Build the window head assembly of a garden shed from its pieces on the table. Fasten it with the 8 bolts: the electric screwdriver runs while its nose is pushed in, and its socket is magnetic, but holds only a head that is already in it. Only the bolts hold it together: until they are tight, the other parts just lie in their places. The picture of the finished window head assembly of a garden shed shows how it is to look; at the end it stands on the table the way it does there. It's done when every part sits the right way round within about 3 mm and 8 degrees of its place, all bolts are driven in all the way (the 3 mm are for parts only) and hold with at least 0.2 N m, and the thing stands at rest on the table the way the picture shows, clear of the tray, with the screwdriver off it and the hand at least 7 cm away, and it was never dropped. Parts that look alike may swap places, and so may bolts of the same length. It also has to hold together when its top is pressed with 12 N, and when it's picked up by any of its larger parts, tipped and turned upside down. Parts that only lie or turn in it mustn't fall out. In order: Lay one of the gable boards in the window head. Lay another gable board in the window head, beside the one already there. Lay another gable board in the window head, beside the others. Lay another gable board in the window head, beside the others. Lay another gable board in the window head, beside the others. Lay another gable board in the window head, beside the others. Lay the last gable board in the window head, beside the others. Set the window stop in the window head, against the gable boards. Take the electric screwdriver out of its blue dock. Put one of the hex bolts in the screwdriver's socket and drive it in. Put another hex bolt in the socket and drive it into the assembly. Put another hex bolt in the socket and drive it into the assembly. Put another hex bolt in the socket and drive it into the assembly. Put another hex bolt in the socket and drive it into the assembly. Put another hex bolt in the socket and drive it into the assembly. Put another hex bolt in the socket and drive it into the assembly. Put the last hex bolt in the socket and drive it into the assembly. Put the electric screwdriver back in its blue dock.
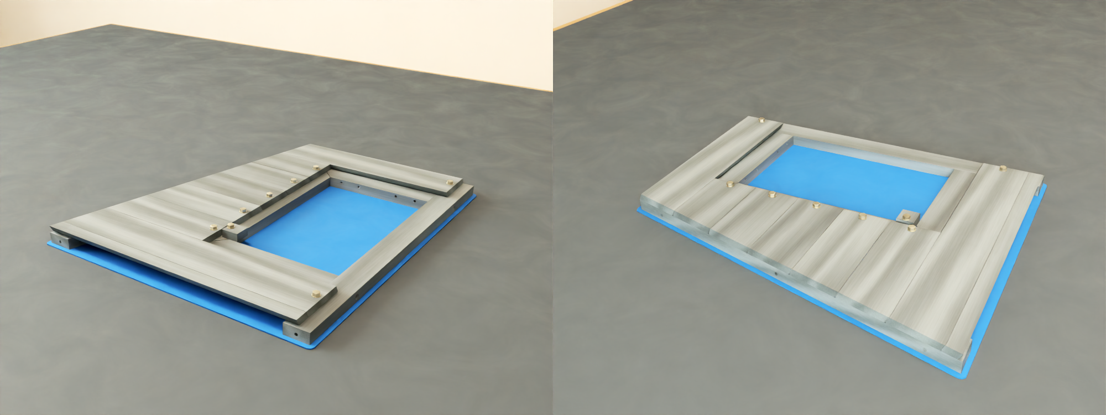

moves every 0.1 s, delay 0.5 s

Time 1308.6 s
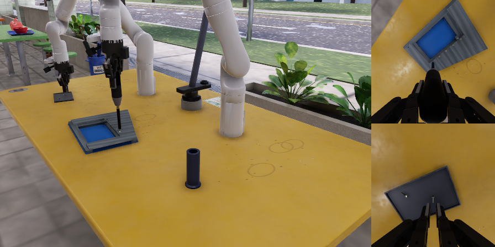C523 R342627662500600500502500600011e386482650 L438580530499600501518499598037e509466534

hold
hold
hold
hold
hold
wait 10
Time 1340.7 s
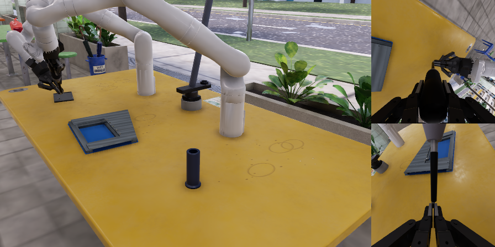C523 R357611606565567465430536439002e358510667 L368577572480574564426446540037e461505527

hold
R500499499
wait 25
L500499502
L501498503
L501498504
hold
L500498502
L500498501501502502500
L500499501499508507500
L500500500498513511500
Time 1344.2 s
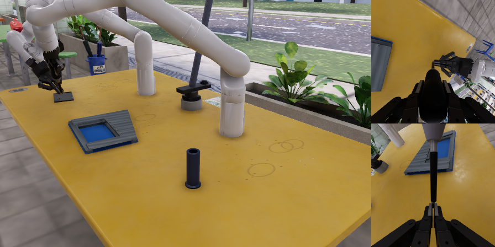C523 R357611605565567465430536439002e358510667 L368577572480575563426446540037e461505528

L499500500498515513500
L499501499498515513500
L499501500497515512500
L499500500497514512500
L500501500497514513500
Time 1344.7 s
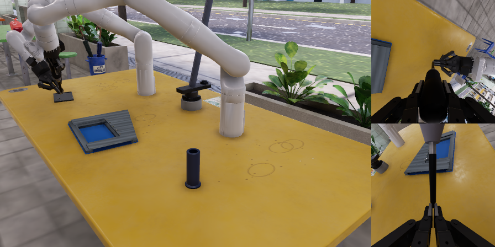C523 R357611605565567465430536439002e358510667 L368576573480575563433443547037e462505527

L500501500497514513500
L499500500497514513500
L500500501496514513500
L500500500496514512500
L500500501497514512500
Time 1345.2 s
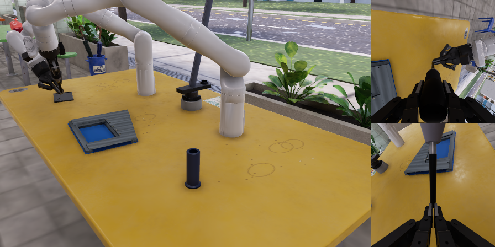C523 R357611605565567465430536439002e358510667 L368577573480574564463434565037e461506525

L499500500497515513500
L500500501497514513500
L500500501496514512500
L500500501497511510500
L499500501499504503500
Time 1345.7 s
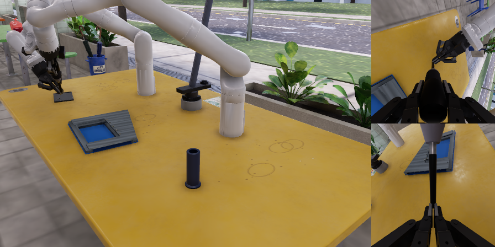C523 R357611605565567465430536439002e358510667 L368577573480574564498434575037e461506523

L500500500501498498500
L500500501501497498500
hold
hold
hold
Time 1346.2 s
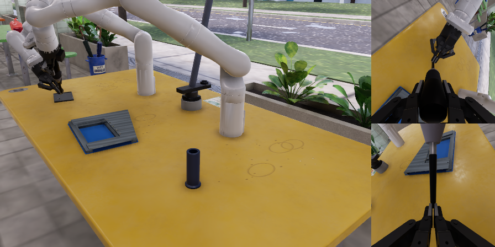C523 R357611605565567465430536439002e358510667 L368577573480573565529441576037e461507522

hold
hold
hold
hold
hold
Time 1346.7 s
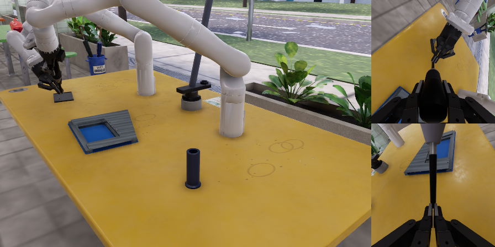C523 R357611605565567465430536439002e358510667 L368577573480573565525440576037e461507522

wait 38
R500500499500500500505
hold
hold
hold
hold
hold
R498499502 L500496497
R494494504 L502491492
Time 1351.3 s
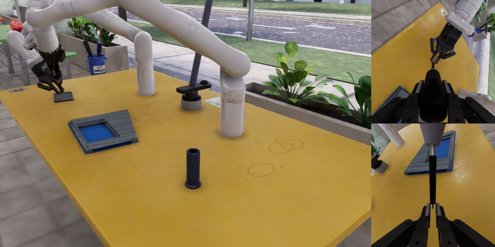C523 R357611605565567465430536439011e358510667 L368577573480573565525440576037e461507522

R488489507502502499500 L506487484499500500500
R482486511507507498500 L513485475496500499500
R483488513513512497500 L520488468493500498500
R488495512519517496500e509487488 L525494462490500497500
R494502509522521496500 L529499460488500496500
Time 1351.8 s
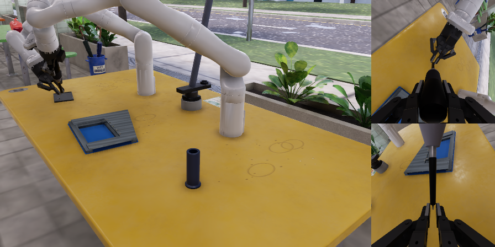C523 R357610605565567465430536439011e358510667 L368577573480573565525440576037e462506521

R496504509522523496500 L531501460487501495500
R495504510522523496500 L530499459487500496500
R497504509521523496500 L529500459487500496500
R497504509521524497500 L530501460487500496500
R496504510520524497500 L529501461487500495500
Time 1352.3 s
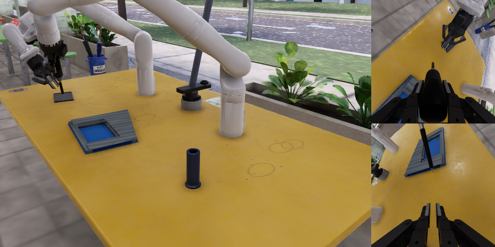C523 R350606611562571467422551464011e361505664 L377572557482582555523449583037e470496519

R496504508519524497500 L528501462488500495500
R497504509518524498500 L528500462488500496500
R496503509518524498500 L528500461487500496500
R496505510518525498500 L527498462488500496500
R496504508517525499500 L527500464489500496500
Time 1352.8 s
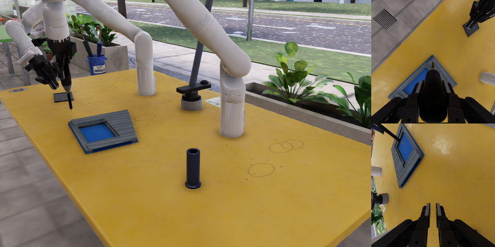C523 R348608616554579471423560523011e366499658 L393573535488593534520469593037e480486521

R496504509516525499500 L523503469490500497500
R496504509516526499500 L517508476492500497500
R496504509515526499500e511494484 L512512484494501498500
R496504509515526499500 L506513492
R496504510514527500500 L502511498499500500500
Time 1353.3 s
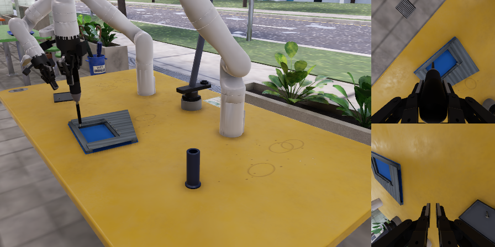C523 R346610621546585476449548572011e371495652 L408573515495599512519489598037e487480523

R496504509514527500500 L500506501
R496503509513527500500
R497504508513527500500
R496504509512528501500
R496504508512528501500 L500499500
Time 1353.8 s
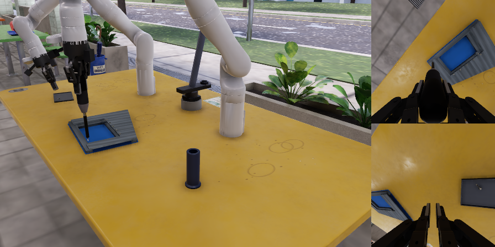C523 R344612626537591480493524597011e377492645 L415579505498600501519499598037e489478523

R496503510512529502500
R497504509511530502500
R496504510510530502500
R496504510509530502500 L500499500499500500500
R496504509509530503500
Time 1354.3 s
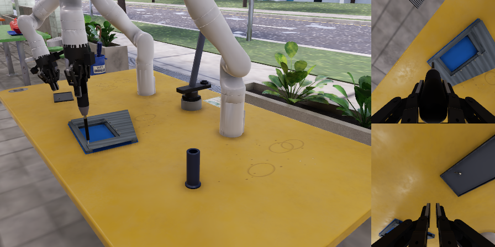C523 R342614631528595485543502590011e381490639 L415580505498600501519499598037e489479523

R496504510509530503500
R496504509508531503500 L500498500
R496504510507531503500e508505482
R496505509506531504500
R496504509506532505500
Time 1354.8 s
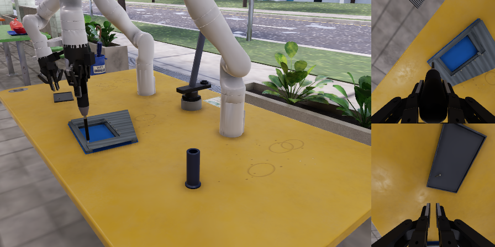C523 R339616635519598489582491557011e385489633 L415580505498600501519499598037e489479523

R496504510505531504500
R496506508504528504500
R497511507503523504500
R499515505502516503500
R499515503501508502500
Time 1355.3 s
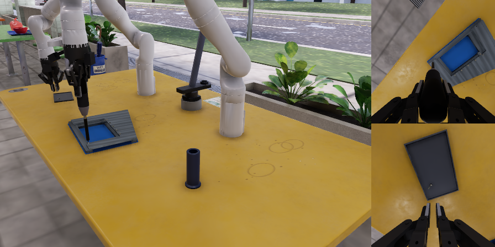C523 R337619641507600495600492495011e391491623 L415580505498600500519500598037e489479524

R500512501
R500506500500500500500
hold
hold
hold
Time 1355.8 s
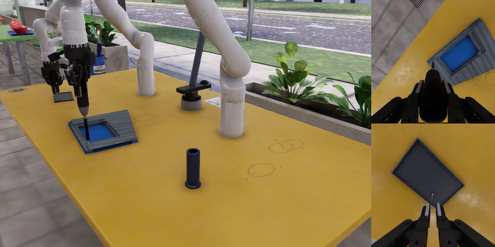C523 R335624645500600500589500454011e391496617 L415580505498600500519500598037e489479524

hold
hold
hold
hold
hold
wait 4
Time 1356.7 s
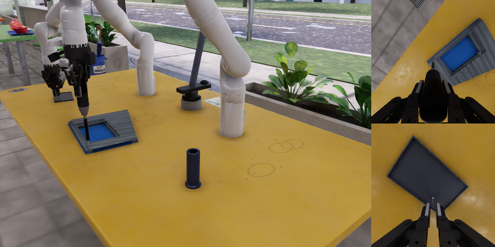C523 R335626645500600500589500453011e390496617 L415580505498600500519500598037e489479524

hold
hold
hold
hold
hold
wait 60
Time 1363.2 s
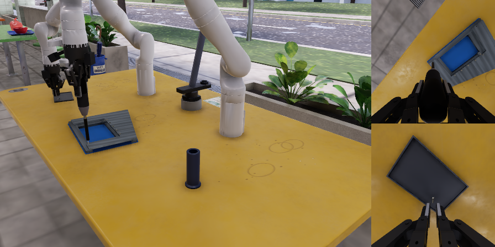C523 R335626645500600500589500453011e390496617 L415580505498600500519500598037e489479524

hold
hold
hold
hold
hold
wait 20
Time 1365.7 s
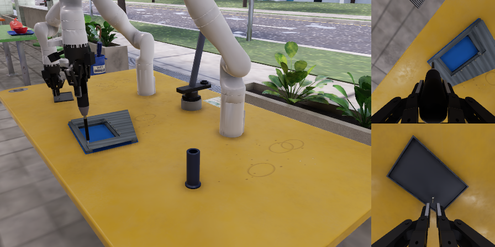C523 R335626645500600500589500453011e390496617 L415580505498600500519500598037e489479524

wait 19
R501502503 L500499500
R503504506
R504506508501499500500 L500500500
R503506505
R502505503 L501501500
R501503501 L501501500
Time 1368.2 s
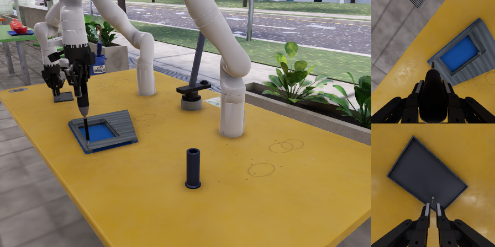C523 R335626645500600500589500454011e390496618 L415580505498600500519500598037e489479524

R500502501 L500501500
R500503500 L500500500
R499503500 L500501500
R499502500
R499502500 L500500500
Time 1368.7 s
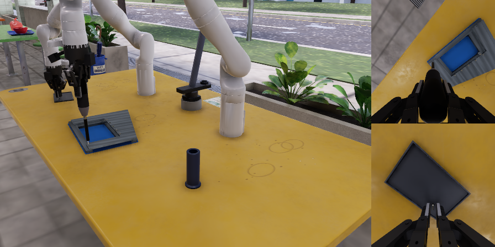C523 R337629647500600501589500454011e389497618 L415581505499600501519500598037e489479524

R500503500 L500500500
L500500500
L500500500
R500500500500500500496 L500500500
hold
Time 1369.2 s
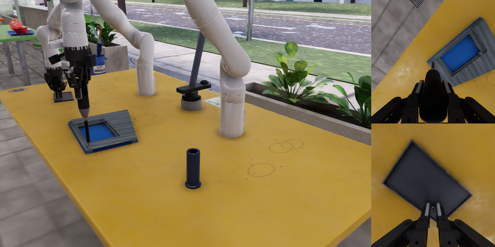C523 R337630648500600501589500454011e388498618 L415582505498600500519500598037e488479524

L500500500
R500500500500500500504
hold
hold
hold
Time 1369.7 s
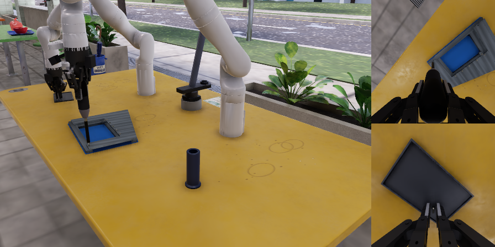C523 R337631648500600501589500454011e387498618 L415582505498600500519500598037e488479524

R501500499 L500501500
hold
R502500499 L500502500e498501503
hold
R502500500 L500501500
R503500500
R503500500 L500500500
R502500500 L500500500
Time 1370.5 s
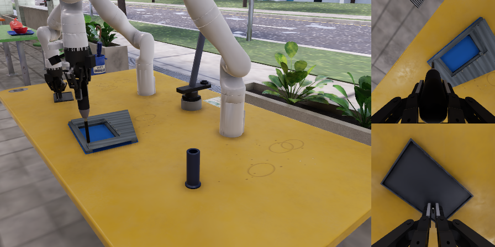C523 R337631647500600501589500454007e388498618 L415583505498600501519500598037e488479524

R502500500 L500501500
hold
R501500500
R501500499500500500515
R501500500500500500504
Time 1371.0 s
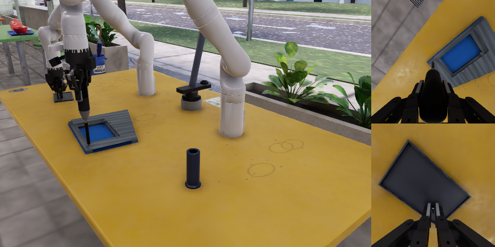C523 R338631647500600501589500454007e388498618 L415584505498600500519500598037e488479524

hold
L500499500
hold
R499496499
R499491497
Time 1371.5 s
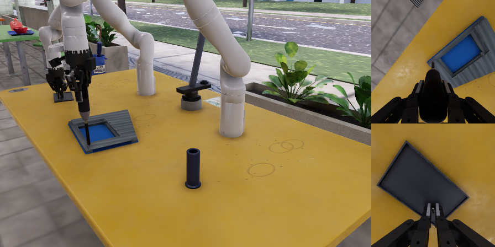C523 R339631647500600501589500454017e389497618 L415584505498600501519500598037e488479524

R497490494
R496494492
R497498492
hold
hold
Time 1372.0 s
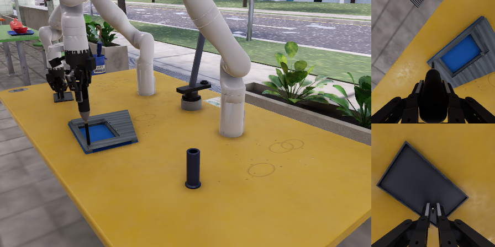C523 R339630647500600500589500454011e390496618 L415584505498600501519500598037e488479524

hold
hold
hold
hold
hold
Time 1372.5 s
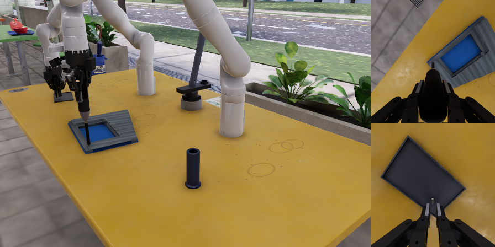C523 R338628644500600501589500454011e391496616 L415584505498600501519500598037e488479524

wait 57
L500501500
L500503500
L500504500
L500505500
L500505500
hold
hold
hold
hold
hold
hold
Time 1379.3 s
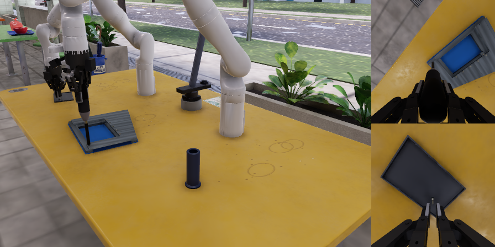C523 R338628644500600501589500454011e391496616 L415585505499600501519500598037e487480524

L501505500
hold
L500505500
R500500500500499500500 L500505500
R499503500499497500500
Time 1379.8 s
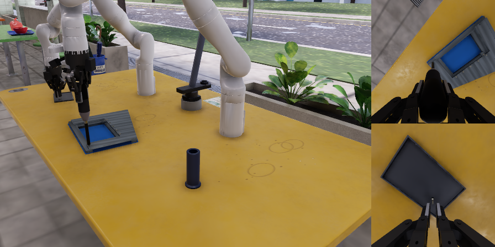C523 R338628644500600501589500454011e391496616 L415585505499600501519500598037e487480524

R499506500499496501500
R500506501 L500505500
R501504499
R500503500 L501506500
R500503500
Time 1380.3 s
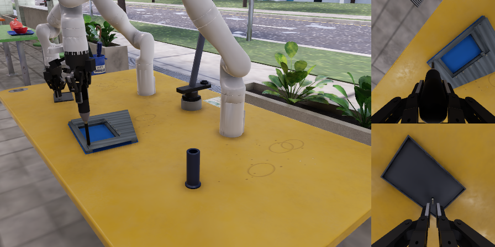C523 R337628644500600500590500456011e390496617 L415585505499600501519500598037e487480524

R500503500
R500503500 L500505500
R500503500
R500502500 L500506500
L501506500500500500500
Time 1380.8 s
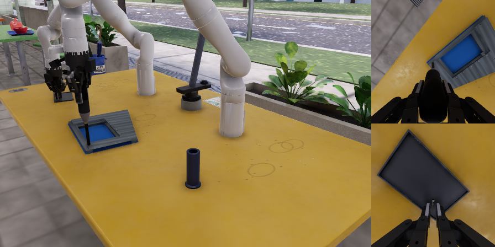C523 R337631644499600500591501458011e389497617 L415586505498600501519500598037e487479524

R500501500500500500497
hold
hold
L500506500
hold
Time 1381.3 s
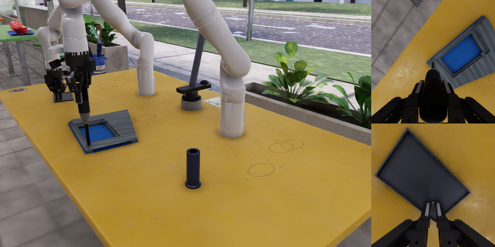C523 R337632644499600500591501458011e389497617 L415586505499600501519500598037e487480524

hold
R500501500500500500495
L501506500
hold
hold
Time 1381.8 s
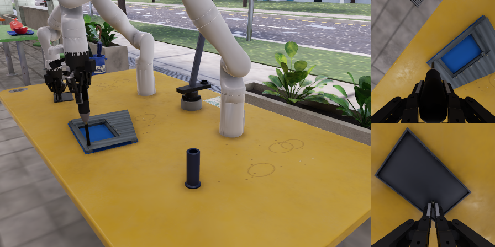C523 R337632644499600500591501458005e389497617 L415586505499600501519499598037e487480524

hold
hold
L501506500
hold
hold
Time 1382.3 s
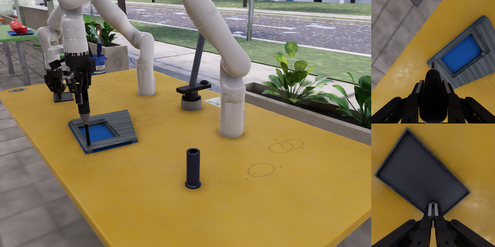C523 R337632644499600500591501458002e389498617 L415586505499600501519500598037e487480524

L501506500
hold
hold
hold
L500506500
